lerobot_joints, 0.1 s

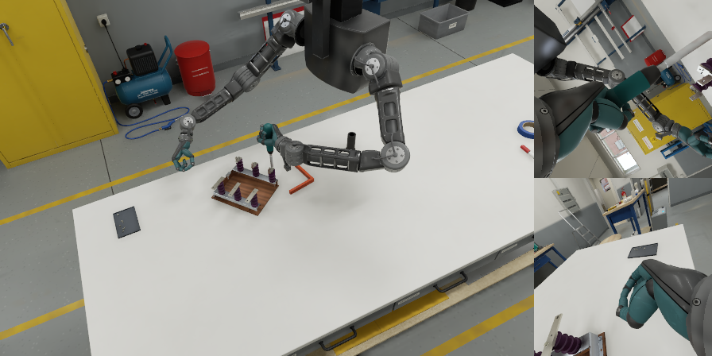R joints 37 22 -25 51 83 -44 7, 696 -191 116, 1 82 -58, 98 -11 -14, 0, tips 18 39 106, 20 50 107, 7 43 70, -10 41 62. L joints 31 48 -56 112 -42 37 4, 448 -9 300, 61 -79 -4, 79 61 2, 0, tips 36 -63 103, 20 -35 71, 5 -34 70, -9 -32 64. Torso joints 427. Base. Camera 1082 1091 1340, -36 -60 -71, -80 59 -8
{"right_j1.pos": 36.8, "right_j2.pos": 21.8, "right_j3.pos": -25.4, "right_j4.pos": 50.7, "right_j5.pos": 82.9, "right_j6.pos": -44.5, "right_j7.pos": 7.4, "right_grip.pos": 0, "right_thumb_x.pos": 17.9, "right_thumb_y.pos": 38.9, "right_thumb_z.pos": 105.9, "right_index_x.pos": 19.6, "right_index_y.pos": 49.7, "right_index_z.pos": 107.4, "right_middle_x.pos": 6.8, "right_middle_y.pos": 43.4, "right_middle_z.pos": 69.8, "right_ring_x.pos": -9.7, "right_ring_y.pos": 40.8, "right_ring_z.pos": 61.9, "left_j1.pos": 31.3, "left_j2.pos": 47.7, "left_j3.pos": -56.1, "left_j4.pos": 111.6, "left_j5.pos": -42.2, "left_j6.pos": 37.0, "left_j7.pos": 3.6, "left_grip.pos": 0, "left_thumb_x.pos": 35.8, "left_thumb_y.pos": -63.1, "left_thumb_z.pos": 103.1, "left_index_x.pos": 19.7, "left_index_y.pos": -35.4, "left_index_z.pos": 70.8, "left_middle_x.pos": 5.4, "left_middle_y.pos": -34.2, "left_middle_z.pos": 70.5, "left_ring_x.pos": -9.0, "left_ring_y.pos": -31.7, "left_ring_z.pos": 63.7, "t1.pos": 426.8, "forward.pos": 0.0, "left.pos": 0.0, "turn_left.pos": 0.0}

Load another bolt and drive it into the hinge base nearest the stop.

{"right_j1.pos": 36.9, "right_j2.pos": 21.7, "right_j3.pos": -25.4, "right_j4.pos": 50.6, "right_j5.pos": 83.0, "right_j6.pos": -44.5, "right_j7.pos": 7.3, "right_grip.pos": 0, "right_thumb_x.pos": 17.7, "right_thumb_y.pos": 39.9, "right_thumb_z.pos": 105.2, "right_index_x.pos": 19.7, "right_index_y.pos": 48.2, "right_index_z.pos": 106.3, "right_middle_x.pos": 6.8, "right_middle_y.pos": 43.5, "right_middle_z.pos": 69.6, "right_ring_x.pos": -9.8, "right_ring_y.pos": 40.8, "right_ring_z.pos": 62.0, "left_j1.pos": 31.8, "left_j2.pos": 47.9, "left_j3.pos": -56.2, "left_j4.pos": 111.6, "left_j5.pos": -42.2, "left_j6.pos": 37.1, "left_j7.pos": 4.2, "left_grip.pos": 0, "left_thumb_x.pos": 34.6, "left_thumb_y.pos": -65.4, "left_thumb_z.pos": 102.0, "left_index_x.pos": 20.7, "left_index_y.pos": -43.6, "left_index_z.pos": 56.0, "left_middle_x.pos": 5.2, "left_middle_y.pos": -45.1, "left_middle_z.pos": 57.4, "left_ring_x.pos": -9.8, "left_ring_y.pos": -41.6, "left_ring_z.pos": 54.7, "t1.pos": 426.9, "forward.pos": 0.0, "left.pos": 0.0, "turn_left.pos": 0.0}
